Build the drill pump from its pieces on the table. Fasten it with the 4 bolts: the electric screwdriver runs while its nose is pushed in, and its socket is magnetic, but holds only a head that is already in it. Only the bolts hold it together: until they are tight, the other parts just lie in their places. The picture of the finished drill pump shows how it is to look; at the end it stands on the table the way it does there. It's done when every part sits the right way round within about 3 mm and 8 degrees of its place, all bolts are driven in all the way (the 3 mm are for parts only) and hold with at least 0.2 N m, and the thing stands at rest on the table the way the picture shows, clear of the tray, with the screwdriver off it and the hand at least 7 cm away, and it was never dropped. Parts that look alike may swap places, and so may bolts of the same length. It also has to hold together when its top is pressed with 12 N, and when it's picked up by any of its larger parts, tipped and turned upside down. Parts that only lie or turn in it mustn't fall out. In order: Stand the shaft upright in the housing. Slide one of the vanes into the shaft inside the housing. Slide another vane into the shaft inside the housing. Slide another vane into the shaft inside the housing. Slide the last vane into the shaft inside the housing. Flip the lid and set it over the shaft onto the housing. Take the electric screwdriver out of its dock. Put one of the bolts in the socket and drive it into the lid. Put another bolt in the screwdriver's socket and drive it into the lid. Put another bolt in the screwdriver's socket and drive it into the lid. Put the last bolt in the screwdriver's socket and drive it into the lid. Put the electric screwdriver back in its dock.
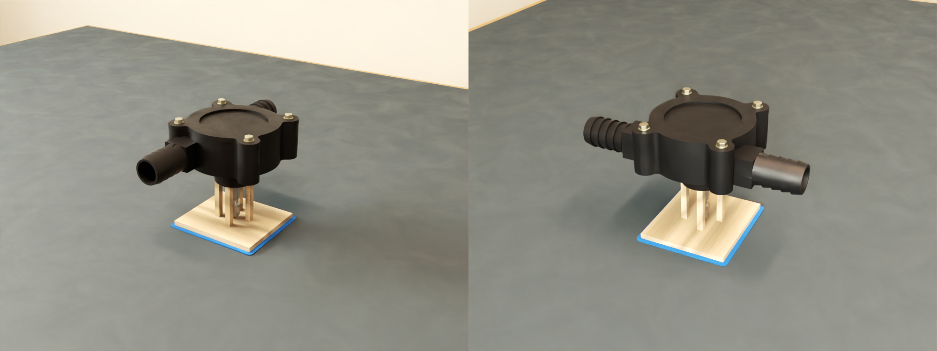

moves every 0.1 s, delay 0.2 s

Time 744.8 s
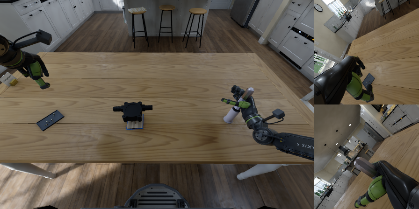C550 R586608358429500570570500571096t515488623i521606624m504606626r488607622l473603603e631563258 L399576342499600500550500414033t515487609i515420610m506456574r490460566l479461559e369546258 E500550

Rt507519504i500460499m500481498r500488502l500499501
Rt514546500i500436475m501443477r500458495l501476507
Rt515564486i500446444m501438450r502431462l505444496
Rt512553480i500477445m500460447r502447442l507436465
Rt506533480i500499467r502477446l504462448
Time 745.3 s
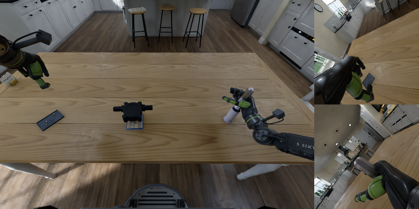C550 R586608358429500570570500571023t525519626i520550612m506564614r488577621l473588609e631563258 L399576342499600500550500414033t515487609i515420610m506456574r490460566l479461559e369546258 E500550

Rt502515488i500503490m501500485l500491457
Rt501506494i500502495m500501492r500502488l497506476
Rt500505496i499502494m500501493r500503490l499506486
R501499496t500501498i499502494m500502493r500504491l500507487
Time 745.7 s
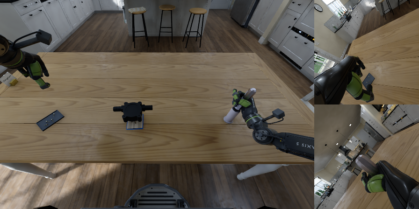C550 R586608358429499570570500571000t534560606i521539570m506539570r490535567l478534564e630563258 L400577342499600500550500414033t515487609i515420610m506456574r490460566l479461559e369546258 E500550

R501494496t500503498i500503494r500505491l500507487
R500487496t500504497i500503493m500503492r500506490l501507487
R501479496
R501474497t500505497i500504492m500504492r500507490l501507487
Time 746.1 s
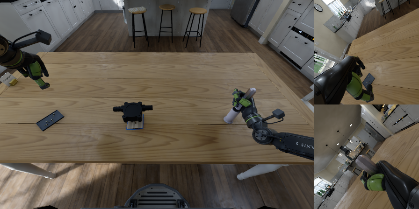C550 R585607358428499570570500572000t534562604i520539568m505538568r490534564l478533561e631563256 L399577341499600500550500414033t515487609i515420610m506456574r490460566l479461559e369546258 E500550

R499468499t500505497m500504491r500508490
R498465499t500505497i501505492m500505491
R499462498r500509489l502508487
R500462498t500505497i501505491m501506491r500510489l500510487
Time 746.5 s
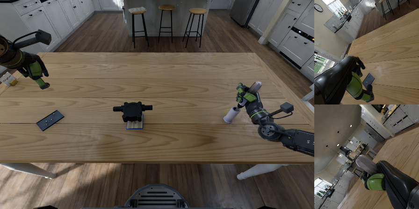C550 R586595358429499570570499571000t534564603i520539567m505538567r490533563l478532560e633559251 L399576342499600500550500414033t515487609i515420610m506456574r490460566l479461559e369546258 E500550

R500468498i501506491m501506490
R500476498
R500486499t499504497l500510486
Rm500507490
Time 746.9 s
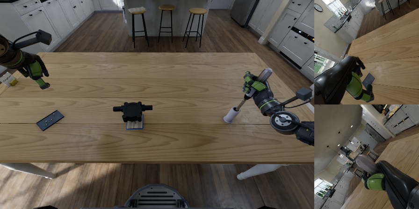C550 R585581358429499570570500571000t535565602i520539567m506538567r491533563l478532560e634555245 L399576342499600500550500414033t515487609i515420610m506456574r490460566l479461559e369546258 E500550

Ri500505491
R501498499499500499500t499504497m500508489r499510490
R500498499
Rl501510487
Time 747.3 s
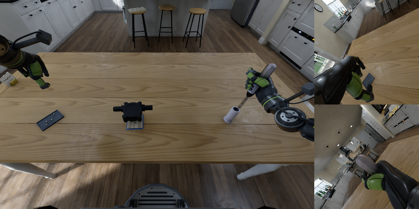C550 R585579358429500570570500571000t535565602i520539567m506538567r491533563l478532560e634555245 L399577342499600500550500414033t515487609i515420610m506456574r490460566l479461559e369546258 E500550

hold
R500499499m500507489
Ri500505490
hold
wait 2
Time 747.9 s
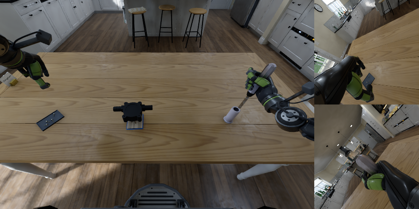C550 R586579358429500570570500571000t534565602i520539567m505538567r491533563l479532560e634555245 L399576342499600500550500414033t515487609i515420610m506456574r490460566l479461559e369546258 E500550

Ri501505490
hold
Rt499505497l501510487
hold
Rm500507488
hold
hold
hold
hold
hold
Rl500510487
hold
Rt498505497
hold
hold
Ri500505489
Rl499510487
hold
hold
Rl499509488
Rt499505496
hold
hold
hold
hold
Rt500505497
hold
hold
Ri501505489
Rr500511491
hold
hold
hold
hold
hold
hold
Rt499505496
Rr499510490
hold
Rt498505497
hold
hold
hold
hold
hold
hold
Rt499505497
Rl500510488
hold
hold
hold
hold
hold
hold
hold
hold
hold
Rt499505496
hold
Ri500505490
hold
hold
hold
Rl499509488
hold
hold
hold
Rt499505497
hold
hold
hold
hold
Rr500510490l500510488
hold
hold
hold
hold
Ri501505490
hold
hold
hold
hold
hold
hold
hold
hold
Rr499510490
Rt499505497
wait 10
Rl499510489
hold
hold
hold
hold
Rl499509488
hold
Rt499506496
Rm501507488
hold
hold
Rl500510488
hold
Rm500507488
Ri500505489
Rt499505496
hold
Rr500511491
hold
hold
hold
hold
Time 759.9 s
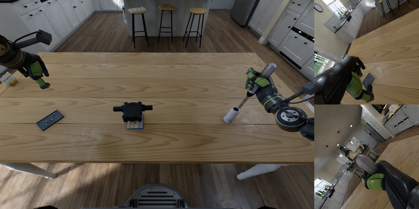C550 R586579358429500570570500571000t534566601i520539567m506538567r491533563l478532560e634555245 L399576342499600500550500414033t515487609i515420610m506456574r490460566l479461559e369546258 E500550

Rr499510490
hold
hold
Rl499509487
Rm500507488
hold
Rt499504497
Ri501505490
hold
hold
Rl500510488
Rt499505498
hold
hold
Rt499505497
hold
Rt499505496
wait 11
R499496499 Lt501496497i501505497
R496487500501498501500
R490479501501496503500 Lt501489497i501511498
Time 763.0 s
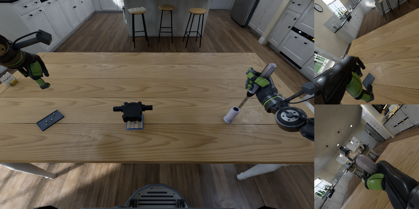C550 R585579358429500570570500571000t535565602i520539567m505538567r491533563l478532559e634555245 L399576342499600500550500414032t516486609i515421609m506456574r490460566l479461559e369546258 E500550

R476478503502494505500t498505496 L500499498t501488499i501512500
R463481503504491507500 L500499498501499500500t501489500i501512500
R454486501505489507500 L496499499502497499500i501507500
R450492497506489507500e494504528 L491504501503493499500i501505500
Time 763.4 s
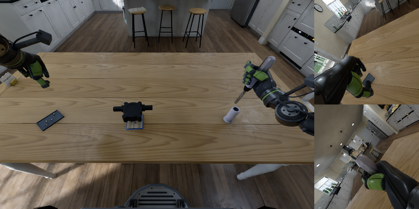C550 R576571359423492563563503577000t534566601i520539567m505538567r491533563l478532559e633556249 L400576342499600501551501414013t517473606i517435608m506456574r490460566l479461559e369546258 E500550

R450496495506489506500 L484519502505488499500t500496500i500504500e498508493
R451497495507489504500e491508531 L478533502507485499500t500500499i500503499
R450497493507488503500t499504497l499510489 L474538500506483499500t501495497i502510496m500500498r500500498l500500499
R449492491508488503500 L474535500506482499500t501488493i503515491m500500497r500500497l501500497
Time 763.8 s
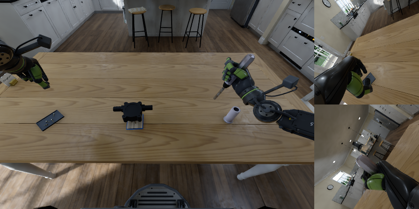C550 R554568357415479548549500587000t534566601i520539567m505538567r491533563l478532559e630558261 L393583343500600507564506423005t517468607i518440608m506456574r490460566l479461559e368547255 E500550

R449495490508488502500 L475535501505482499500t502485492i503515491m500500497r500500497
R450492490509488500500 L476532502505482498500t499501502i498492504m500500502r500500502l500500502
R452492488509488499500t499504498 L476529502504482498500r500500502l500500502
R453491486509487499500e481505528 L476526502503481498500m500500502r500500502
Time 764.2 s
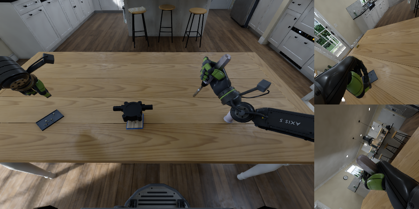C550 R531565353409471529533490594000t534566601i520539567m505538567r491533563l478532560e624562275 L382599344500599515582509444000t518461603i520449603m506456572r490460564l479461557e368551254 E500550

R452490485508487497500 L478525503503481498500t500503502m500500501l500500501
R451490485508487496500 L479525504503482498500
R452492486508487495500e476500527 L479525503503482498500
R452493485508486494500i500505490 L479524503503482499500e505508515
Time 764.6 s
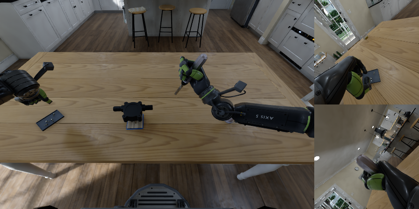C550 R510562346405471507514477596000t534565602i520539567m505538567r491533563l478532560e615565287 L372612346498598519595507469002t517466606i518440608m506456574r490460566l479461560e369553258 E500550

R454494485507486493500e475495525 L480523502503482499500
R455496483506487492500 L481524501503482498500
R454493482505487491500e472488524 L483523504505482498500
R452498482503486490500 L486526505505482498500
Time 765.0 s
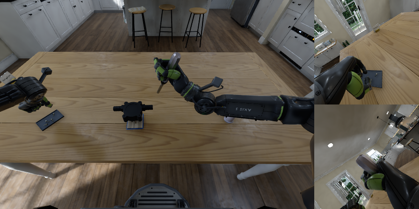C550 R489560338403480484491466594000t534565602i520539567m505538567r491533563l478532560e604564298 L363623347496597523600505497002t518466606i518440608m506456574r490460566l479461560e372556264 E500550

R451498483502486490500l500510488e466485523 L489523504505483498500
R451500484500487489500 L492519503505486499500
R452505485497487489500t499505497 L496516502504490499500
R452510485494487489500e457484518 L499512501502493499500
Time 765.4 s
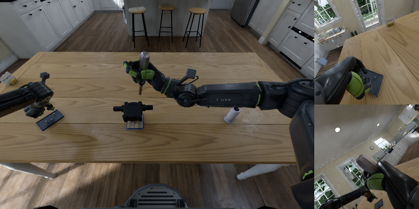C550 R467561330407494463467467588000t534565602i520539567m505538567r491533563l478532560e590559307 L357634350492596529598502522002t518466606i518440608m506456574r490460566l479461560e375560271 E500550

R451511486492489490500 L500504500e503507504
R453512487490490491500i501505490e451484513 L501499499501499500500
R457513488490492492500
R463506491491494495500
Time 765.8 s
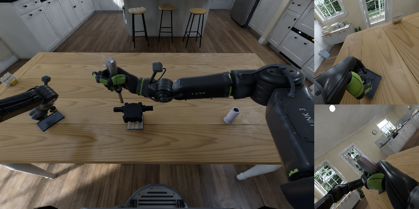C550 R446567323415501447448483584000t534565602i520539567m505538567r491533563l478532559e570553314 L357638350491595530596500528002t518466606i518440608m506456574r490460566l479461560e377563272 E500550

R472505494493496497500
R480500496496498498500
R491498498l499509488
L501498499
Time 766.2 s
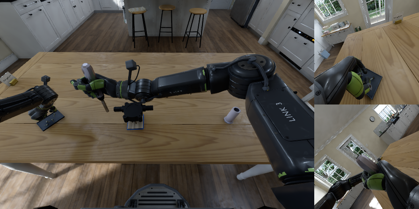C550 R433570320419499441441495580000t534565602i520539567m505538567r491533562l478532559e556551315 L357638350491595530596500528002t518466606i518440608m506456574r490460566l479461560e377563273 E500550

hold
hold
hold
hold
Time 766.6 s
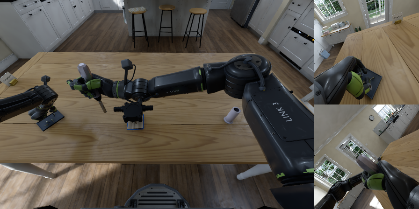C550 R432570321419499441441495581000t534565602i520539567m505538567r491533562l478532559e555551315 L357638350491595530596500528002t518466606i518440608m506456574r490460566l479461560e377563273 E500550

hold
Rm499507488
Rl500510489
hold
Rm500507488
hold
hold
hold
hold
hold
hold
hold
Rm501507488
hold
hold
hold
Rr499511491
hold
hold
hold
hold
hold
Rm500507488
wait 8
Rt500504496
hold
hold
hold
Rt499504498
Rm499507489
hold
hold
Rt499504498
Ri500505490m500507489
hold
hold
Rr500510491
hold
hold
Rm501507489l499509489
Rt499504497i501505490 L501502500
L500509502500499500500
L499514503
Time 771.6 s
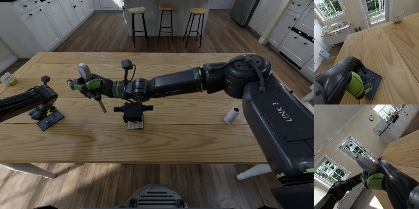C550 R432570321419499441441495581000t535565602i520539567m506538567r491533563l478532559e555551315 L357638350491595530596500528002t518466606i518440608m506456574r490460566l479461560e377563273 E500550

L500516504500499500500
L500514503
L501510501
R501498498m500507489r499510491 L500505498
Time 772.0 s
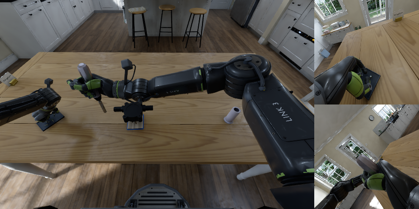C550 R432570321419500441441495581000t535565602i520539567m506538567r491533563l478532559e555551315 L356645352491595530596500529002t518466606i518440608m506456574r490460566l479461560e380567276 E500550

hold
Rl500510489
hold
hold
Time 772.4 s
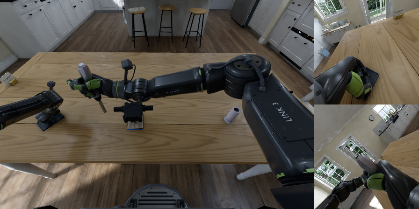C550 R432570321419499441441495581000t535565602i520539567m506538567r491533563l478532559e555551315 L356648352491595530596500529002t518466606i518440608m506456574r490460566l479461560e380567277 E500550

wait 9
Rm499507489 L502500499
L503501499
L502502499
L501502499
L501502499
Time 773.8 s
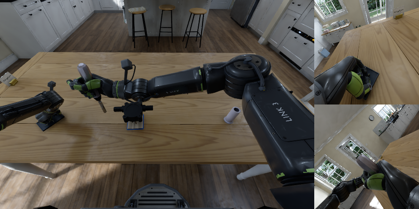C550 R432570321419499441441495581000t535565602i520539567m505538567r491533563l478532559e555551315 L357648352491595530596500529002t518466606i518440608m506456574r490460566l479461560e380568277 E500550

Rm500507489 L501502499t500499500i500501500
Ri500505490 Lt500497499i500503499
L501502499t501493497i501506497m500500497r500500498l500500498
R500499499501500499500 Lt501490495i502509495r500500497
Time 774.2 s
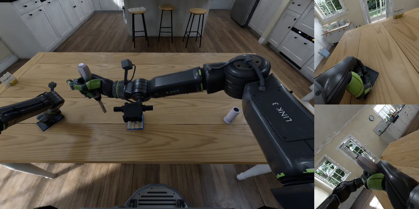C550 R432570321419499441441495581000t535565602i520539567m505538567r491533563l478532559e555551316 L356649353491595530596500530002t518465606i518441607m506456574r490460566l479461560e380568278 E500550

L501502498t501491496i502508496m500500497l501500497
Rm501507489l499509489 Lt500494498i501505498m500500497r500500497
Lt500495499i500505499m500500497r500500497l501499497
Rt498504498 L501502499t500497499i500504499m500500497
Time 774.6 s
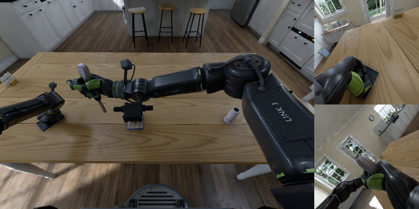C550 R431570321419500441441495581000t535565602i520539567m505538567r491533563l478532559e555551316 L356650352491595530596500529000t519460603i520445605m506456571r490460563l479461557e380569278 E500550

Ri501505490 Lt500499500i500502500m500500497r500500497l500500498
L501502498t501493496i502507496m500500497r500499497l500500498
Lt502486492i503513492m500500497
Rt499504497 Lt502485490i503514490m500500497l500499498
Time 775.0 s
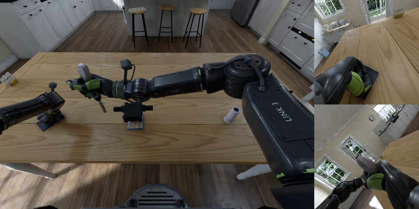C550 R431570321419500441441495581000t534565602i520539567m506538567r491533563l478532559e555551316 L356649353491595530596500530000t519460604i519445606m507456567r490460560l479461554e380569278 E500550

Lt502483490i503516490m500499498r500499498
Rm500507489 Lm500499498
Lr500499499l500499499
Rl500510489 Lr500499499
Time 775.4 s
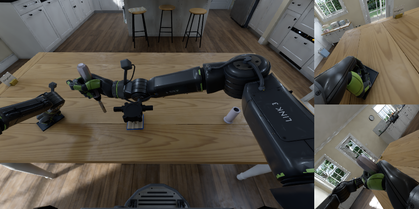C550 R431570321419500441441495581000t534565602i520539567m506538567r491533563l478532559e555551316 L356649353491595530596500529000t519459604i519445606m507456564r490458557l479460552e380569278 E500550

hold
L501500498l500499499
L501496498
L500493499
L500490499i504516488
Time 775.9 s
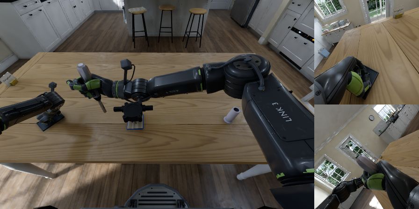C550 R431570321419500441441495581000t534565602i520539567m506538567r491533563l478532559e555551315 L356649352491595530596500529000t518459604i519445606m507455563r490457556l478458551e380568277 E500550

hold
L501496499
hold
hold
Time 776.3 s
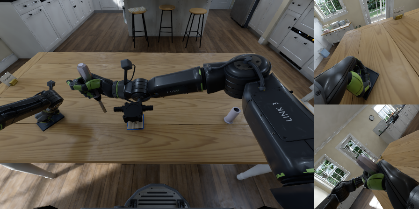C550 R432570321419500441441495581000t534565602i520539567m506538567r491533563l478532559e555551316 L356647352491595530596500529000t518459605i519445606m507455563r490457556l478458551e380568277 E500550

hold
Rt500504497
hold
hold
hold
Rm499507489
hold
hold
hold
Rm500507489
hold
Rt499504498
hold
Li504517488
hold
Rm501507489
hold
Rr499510490
hold
hold
hold
hold
Rm500507489r499510491
hold
Rt498505497
Rl499509489
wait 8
Rt499504496
hold
hold
Rl500510488
Rr500511491
Rt499504498m499507489 Lt502484489
Ri500505491
hold
hold
Rt499504498m500507489 Li504517487
hold
hold
Rl500510489
hold
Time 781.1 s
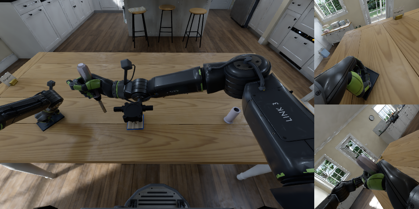C550 R432570321419500441441495581000t535565602i520539567m505538567r491533562l478532559e555551315 L356647352491595530596500529000t518459605i519446607m507455563r490457556l478458551e380568277 E500550

hold
Rm501507489r499510491
Ri501505490
Rt499504497
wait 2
L501494498
L501485498
L503474498502502500500
Rm500507489 L508464496504505499500
Rl499509489 L516461493507508498500
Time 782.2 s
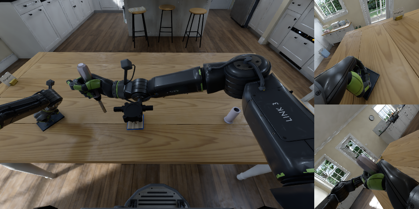C550 R432570320419500441441495581000t535565602i520539567m506538567r491533562l478532559e555551315 L356643352491595530596500529000t518459605i519446607m507455563r490457556l478458551e378565274 E500550

L526466491509511497500
L533474491509513497500
L534481491509515496500
L533486492509515495500
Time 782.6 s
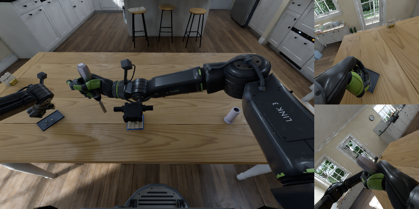C550 R432570320419500441441495581000t535565602i520539567m506538567r491533562l478532559e555551316 L365628350499591541599494516000t518459605i519446607m507455563r490457556l478458551e372560262 E500550

L531489493508516495500
L530492493507516495500
L528494493507516494500
L527495493507516494500
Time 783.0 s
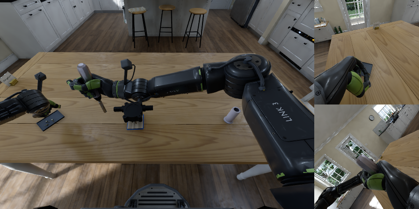C550 R432570321419500441441495581000t535565602i520539567m506538567r491533562l478532559e555551316 L379623347515585551599488491000t518459605i519446607m507455563r490457556l478458551e369557252 E500550

L527496494507516494500
L527496495507515494500
Rl500510489 L526497495507515493500
L525498494506516493500
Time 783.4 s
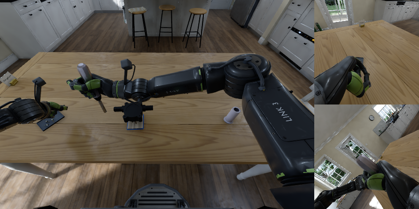C550 R432570321419500441441495581000t535565602i520539567m506538567r491533562l478532559e555551316 L392621345534577553592482467000t518459605i519446607m507455563r490457556l478458551e367556245 E500550

L525499494506516493500
Rm499507489 L525499495506515493500
L525499496506515493500
L524498496506515492500
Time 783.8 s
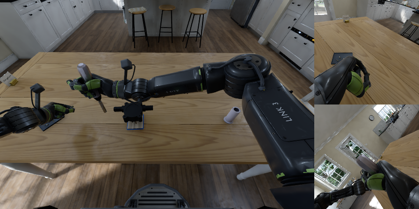C550 R432570321419500441441495581000t535565602i520539567m506538567r491533562l478532559e555551316 L403620343554568550580477444000t518459605i519446607m507455563r490457556l478458551e367555241 E500550

L523498496506515492500
Rm500507489 L523499496506515492500
Rt500504497 L523500495506515491500
L522500494507514490500
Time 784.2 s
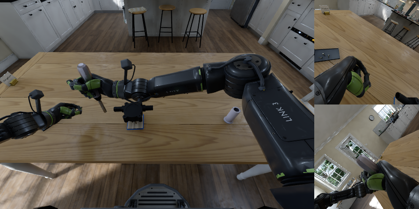C550 R432570321419500441441495581000t535565602i520539567m505538567r491533562l478532559e555551316 L414620342571557541562475426000t518459605i519446607m507455563r490457556l478458551e367555241 E500550

L521500495507513490500
L522500495506514490500
L523500494506514490500
Rm501507489 L524501494507513489500
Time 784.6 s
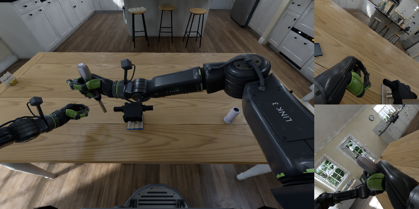C550 R432570321419500441441495581000t535566601i520539567m505538567r491533562l478532559e555551316 L424620340586542529541475412000t518459605i519446607m507455563r490457556l478458551e367557244 E500550

L523503494507511489500e504510518
L522502494508510488500
L521500494508510487500
Rt499503498 L520502492508508487500
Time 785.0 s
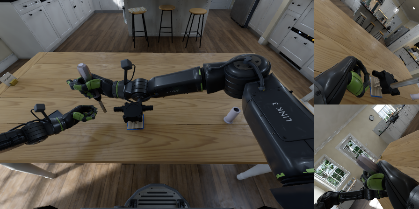C550 R432570321419500441441495581000t535566601i520539567m506538567r491533562l478532559e555551316 L434621337596525515520479404000t518459605i519446607m507455563r490457556l478458551e369562252 E500550

L519501491509506487500
L518500491510504486500t502484490
Rm500507489 L516498492511501486500
Ri501505491 L512495492511498488500
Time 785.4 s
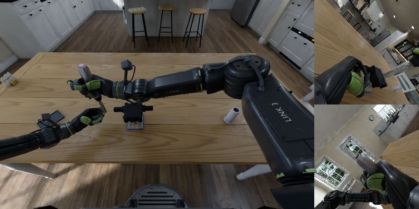C550 R432571321419500441441495581000t535565602i520539567m506538567r491533562l478532559e555551316 L443621333600504505506490401000t518459605i519446607m507455563r490457556l478458551e372570258 E500550

L508490494509496490500
L506487496506496493500
L503484497
Rt498504498r499511492 L501485498501499499500
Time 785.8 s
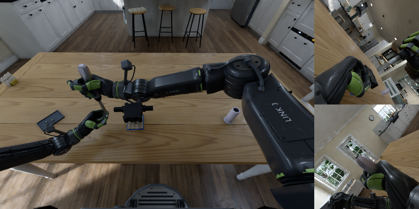C550 R432571321419500441441495581000t535565602i520539567m506538567r491533562l478532559e555551316 L447618331599486508508503400000t518459605i519446607m507455563r490457556l478458551e374576259 E500550

L500491499
L501496500
hold
Rr499510491
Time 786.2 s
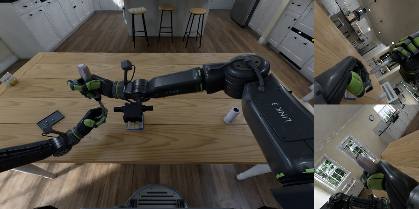C550 R432570321419500441441495581000t535565602i520539567m506538567r491534563l478532559e555551316 L447613331598484509510505401000t518459605i519446607m507455563r490457556l478458551e373574257 E500550

hold
hold
hold
hold
Ri500505490m499507489
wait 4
Rt499504497
Rm500507489l499509489
hold
hold
Rm501507489r499510491
hold
hold
hold
Rt500504498i501505490
hold
Rr500510490l500510489
hold
hold
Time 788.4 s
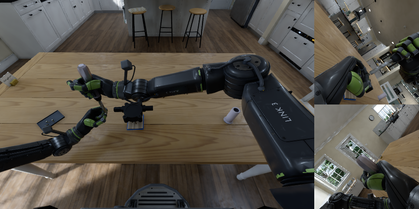C550 R432571321419500441441495581000t535565602i520539567m506538567r491533562l478532559e555551316 L447613331598484509510505401000t518459605i519446607m507455563r490457556l478458551e373574257 E500550

Rt499504497
hold
hold
hold
Rm500507488r499510491
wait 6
Li504517486
hold
hold
Rm499507489
L501498499500500499500
L501496499500500497500
Rt498504497 L502495499500500497500
L502495499
L501495499
Rm500507489r499511492 L500494499500500500500
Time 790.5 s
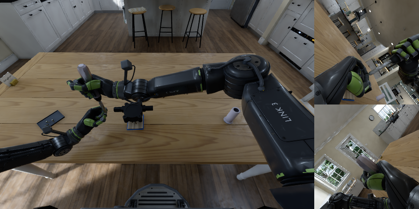C550 R432570321419500441441495581000t535566602i520539567m505538567r491533562l478532559e555551316 L447612331598481509510504401000t518459605i519446607m507455563r490457556l478458551e373574257 E500550

L500494498
L501495498
L502497498
Rm501507488 L503497499i504517486
